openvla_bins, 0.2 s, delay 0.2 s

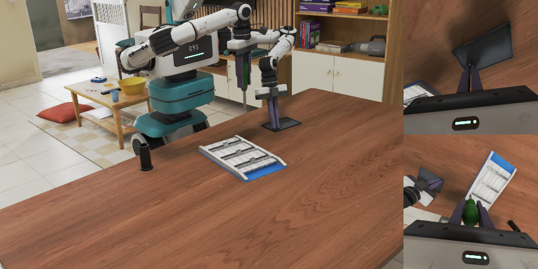R 157 -192 1633, 8 92 38, -61 34 -71, 35. L 311 -38 1851, 15 98 10, 97 -16 20, 5. Base. Camera 722, -7 -92 -39

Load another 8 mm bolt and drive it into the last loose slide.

128 128 128 128 128 128 0 128 130 128 145 125 132 15 128 128 128
